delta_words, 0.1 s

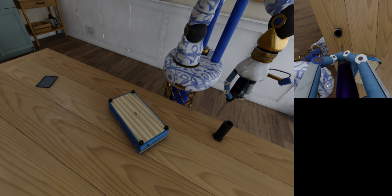R 356 318 389, -4 100 -2, -95 -4 -32, 21, tips 0 -16 146, 9 -13 138, 5 23 140. Base. Camera 577, 6 68 73, 100 -9 0

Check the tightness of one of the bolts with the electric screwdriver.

R right 35 up 1 near 8 tipaway 0 close 15t500522488i479506490m508470488
